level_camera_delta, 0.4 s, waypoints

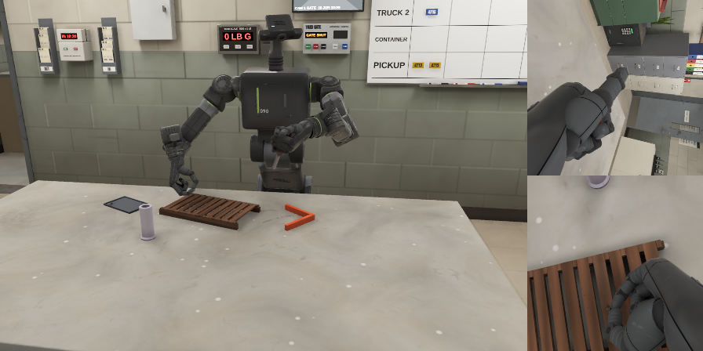R -248 548 1503, 75 64 -13, -62 62 -48, 0, tips 17 39 106, 19 52 108, 7 45 63, -10 43 56, -22 41 51. L 2 265 1230, -96 -28 -7, 12 -59 80, 0, tips 68 -94 80, 21 -39 70, 5 -32 61, -11 -31 60, -28 -41 71. Base. Camera 618, 0 31 95, 100 1 0

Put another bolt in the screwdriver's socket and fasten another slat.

R635474463485487452500t501504498i501495497m500500500r500500500l500500500 L500500500500500500500t497499500i500498495m500496496r500497496l500499498 B500500500
